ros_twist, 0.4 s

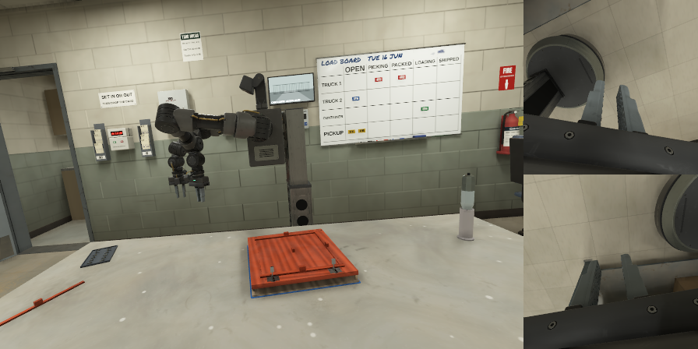R 590 -78 101, 0 1 -100, -100 -10 0, 28. L 407 130 118, 0 0 -100, 82 -57 0, 18. Base. Camera 29 1367 428, 4 -99 -16, -100 -2 -9

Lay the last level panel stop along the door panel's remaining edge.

right_twist: {linear: {x: 0.000, y: 0.000, z: 0.000}, angular: {x: 0.00, y: 0.00, z: 0.00}}
right_gripper: {position: 0.028}
left_twist: {linear: {x: 0.000, y: 0.000, z: 0.000}, angular: {x: 0.00, y: 0.00, z: 0.00}}
left_gripper: {position: 0.018}
cmd_vel: {linear: {x: 0.307, y: 0.000}, angular: {z: 0.002}}
